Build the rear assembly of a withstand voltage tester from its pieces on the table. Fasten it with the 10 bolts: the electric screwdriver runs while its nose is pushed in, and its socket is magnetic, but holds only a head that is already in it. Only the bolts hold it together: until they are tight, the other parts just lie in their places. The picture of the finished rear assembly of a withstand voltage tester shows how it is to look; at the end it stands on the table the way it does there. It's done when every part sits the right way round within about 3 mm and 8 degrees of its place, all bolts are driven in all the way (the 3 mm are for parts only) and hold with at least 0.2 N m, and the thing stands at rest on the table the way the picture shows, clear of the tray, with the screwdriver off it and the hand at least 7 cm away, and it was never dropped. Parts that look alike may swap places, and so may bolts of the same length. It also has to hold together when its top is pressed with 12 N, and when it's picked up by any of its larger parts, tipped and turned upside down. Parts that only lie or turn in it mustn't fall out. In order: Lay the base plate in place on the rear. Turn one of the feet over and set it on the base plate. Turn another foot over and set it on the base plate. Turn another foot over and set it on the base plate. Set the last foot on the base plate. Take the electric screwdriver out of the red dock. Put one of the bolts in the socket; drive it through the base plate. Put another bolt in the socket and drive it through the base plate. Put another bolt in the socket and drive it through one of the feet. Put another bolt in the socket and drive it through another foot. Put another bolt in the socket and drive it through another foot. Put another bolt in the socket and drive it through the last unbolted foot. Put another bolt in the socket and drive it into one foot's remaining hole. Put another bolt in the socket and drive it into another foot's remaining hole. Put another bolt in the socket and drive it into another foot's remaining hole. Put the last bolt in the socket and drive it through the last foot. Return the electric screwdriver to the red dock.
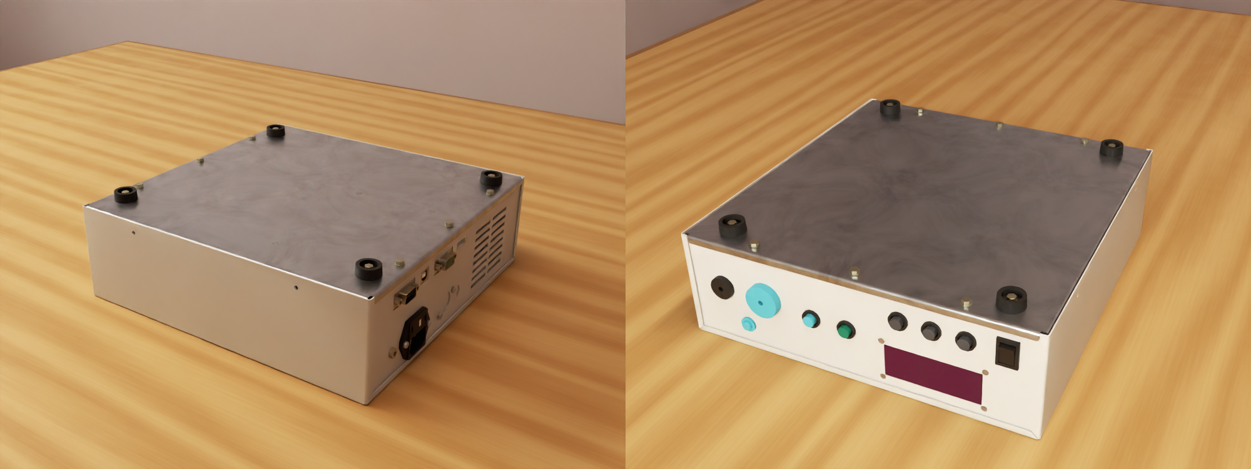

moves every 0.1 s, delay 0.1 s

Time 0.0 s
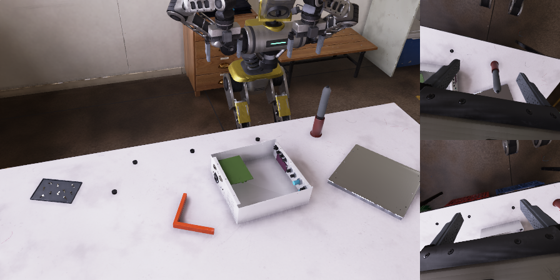C540 R510662565500600500596499527110e465632616 L587659567500600500596500527110e635636610

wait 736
R500499500 L500499500
R500495500 L500495500e500495500
R500488500e500488500 L500488500e500488500
R500482500e500481500 L500482500e501481500
R500477500e499476500 L500477500e501476500
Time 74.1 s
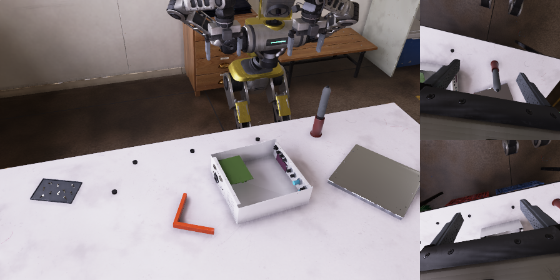C540 R510658565500600500596499527110e466627616 L587655567500600500596500527110e635631610

R500472500e499472500 L500472500e501472500
R500469500e499468500 L500469500e501468499
R500468500e498465499 L500468500e502466498
R500468500e495463498 L500467500e504464496
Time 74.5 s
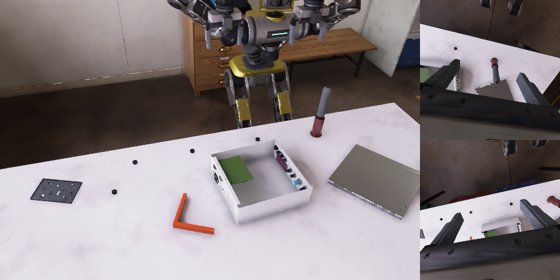C540 R510645565500600500596500527110e467615616 L587642567500600500596500527110e633619611

R500469500e493463497 L499469500e506464494
R500472500e491463497 L499472499e509465492
R500476500e490466496 L499476499e510468490
R500482500e488470496 L499481499e512472489
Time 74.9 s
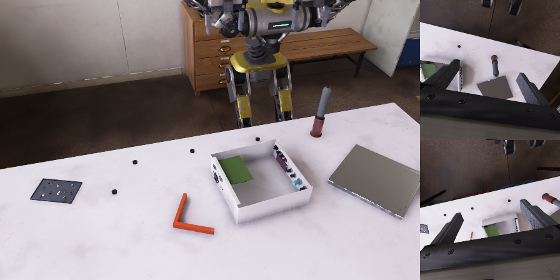C540 R510631565501600500596499527110e468604617 L587628567499600499596501527110e632607612

R500489500e488477496 L499488499e512479489
R500495500e490485496 L500494499e511486491
hold
hold
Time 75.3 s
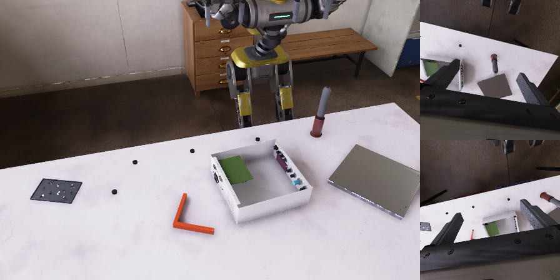C540 R510628565500600500596500527110e466598616 L587624567500600500596500527110e635602610

hold
hold
hold
hold
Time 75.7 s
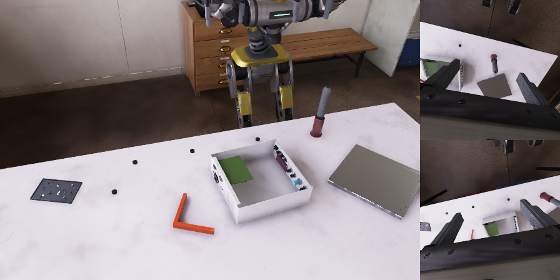C540 R510628565500600500596499527110e466599616 L587624567500600500596500527110e634602610

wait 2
L500500499499500500500
L499500496498500500500
L499500492495500500500
L500501488493501501500
L500501484490502501500
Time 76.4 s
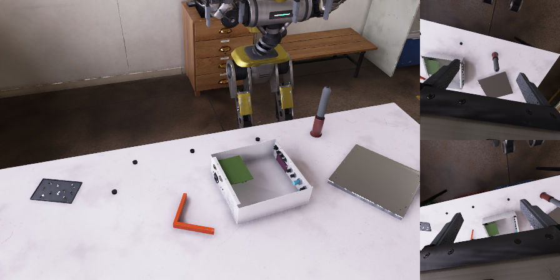C540 R510628565500600500596499527110e466599616 L587625564499600493597502526110e635602610

L500500479488502501500
L499498476485502501500
L499496472482503501500
L500493469480505501500
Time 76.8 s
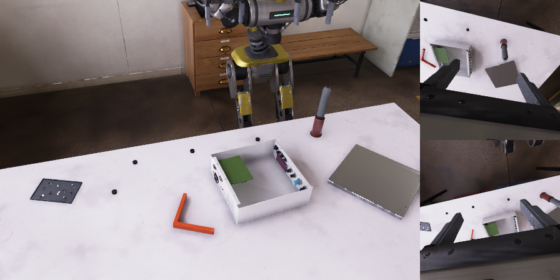C540 R510628565500600500596499527110e466599616 L586624553498596471597509521110e638603611

L500490467478506500500
L498485466476508499500
L497480466473510498500
L495474467471512497500
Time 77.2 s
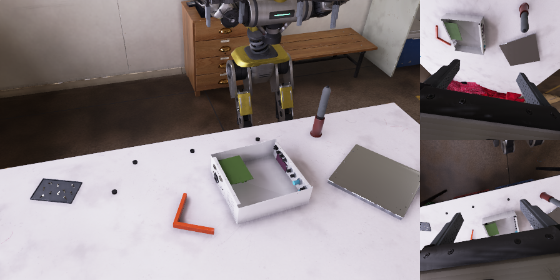C540 R510628565500600500596499527110e466599616 L586619540494582444599512508110e642603612

L494468470469513496500
L490464474468515494500e514500505
L487460481466517492500
L483456489465519490500
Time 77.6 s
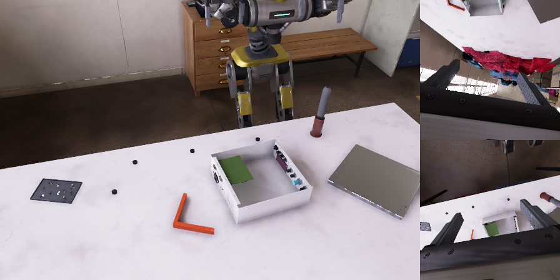C540 R510628565500600500596499527110e466599616 L582602527482543412598498479110e648604613

L479456498465520488500
L474458508464522486500e514502505
L470462519463523484500
L467468529463524482500e513504504
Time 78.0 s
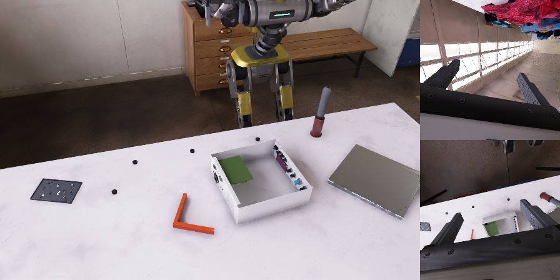C540 R510628565500600500596499527110e466599616 L573586528460505408585465461110e654605615

L467477535464524480500
L468486538464522478500e510506501
L471497537464521477500
L475509532465520475500
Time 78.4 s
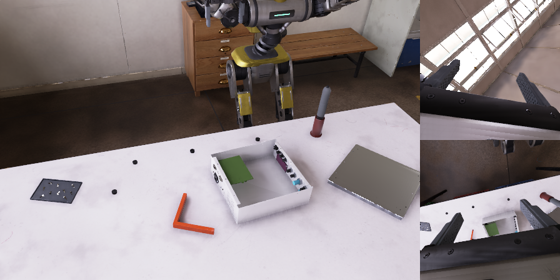C540 R510628565500600500596499527110e466599616 L558577544429479433553421469110e658607616

L479520526467519474500
L484532522468518472500e500507495
L489543520470517471500
L496554515472516469500e500509495
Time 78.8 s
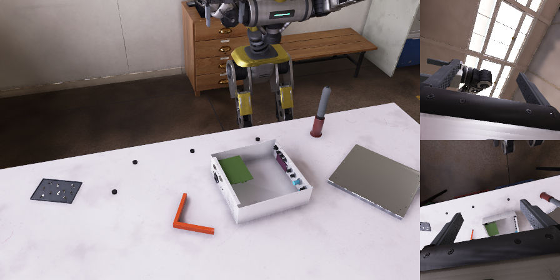C540 R510628565500600500596499527110e466599616 L549591556405493469504401511110e659610614

L503560511474516468500
L510565507478516467500e499508495
L518567504481515467500
L527567499483514467500e500507495
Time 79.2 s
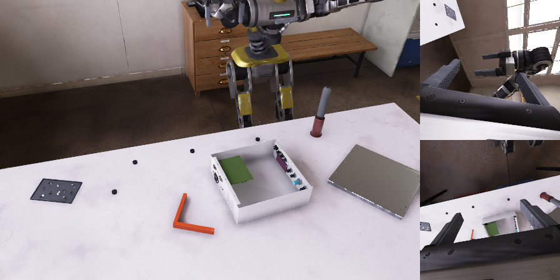C540 R510628565500600500596499527110e466599616 L553619559407534488465419547110e659614612

L534564496486514467500e500508495
L540561494489513467500e499507496
L544555494491511468500e499505497
L547548494493510470500e499505497
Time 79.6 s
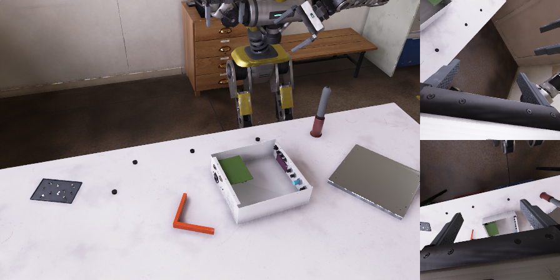C540 R510628565500600500596499527110e466599616 L568643558428569494446449567110e659617610

L549541493496509472500e499505497
L548534493498508473500e499504497
L546527495499506475500e499503497
L543521496499505478500e499504498
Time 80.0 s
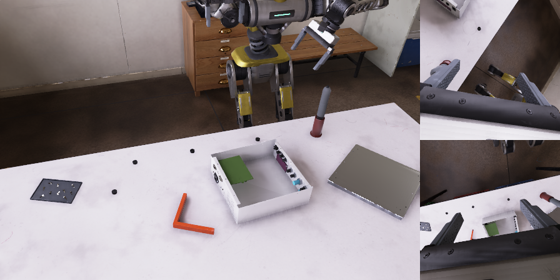C540 R510628565500600500596499527110e466598616 L589660555462592497440477577110e659619609

L539516497500504480500
L534512498501503483500e498503498
L529508499501503486500
L524507499501502488500e500503498
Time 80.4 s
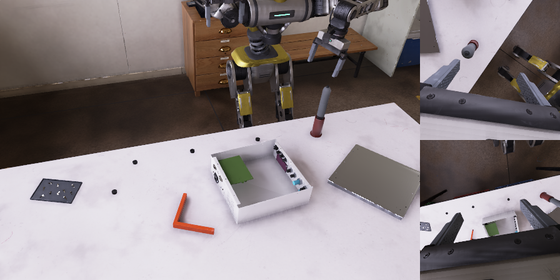C540 R510628565500600500596499527110e466599616 L606667554489599500441494580110e659620609

L519504499501501491500
L512503500501500494500
L507501500501500496500
hold
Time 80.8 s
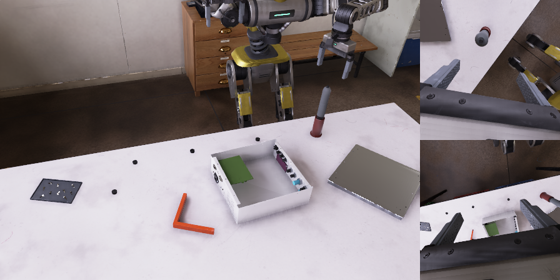C540 R510628565500600500596499527110e466599616 L614669554502600502441500581110e659621608

hold
hold
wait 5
R498500499500501499500
R495500499500503498500
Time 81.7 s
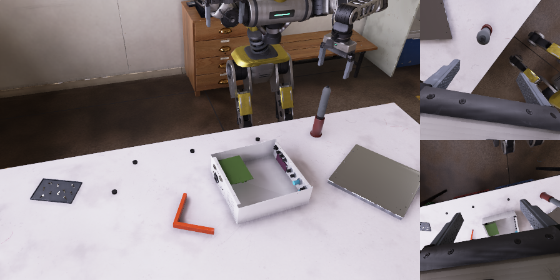C540 R510628565501600500596499526110e466599616 L614669554502600502442500581110e658621608

R491501498500505497500
R487501498499507495500e491508507
R483502497499510493500
R480503497500512492500e486513509
